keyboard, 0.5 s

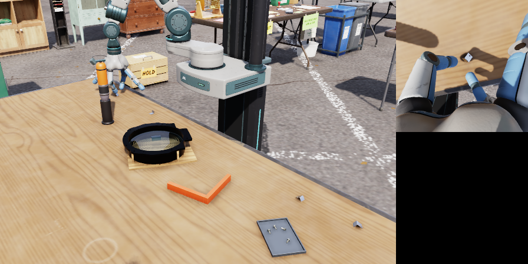R -363 555 1551, 0 100 0, 35 0 94, 30, tips 0 -25 157, 124 0 138, 0 25 157, -124 0 138. Base. Camera 1354, 0 45 89, 100 0 0

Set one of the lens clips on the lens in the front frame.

> a10 f8 w5
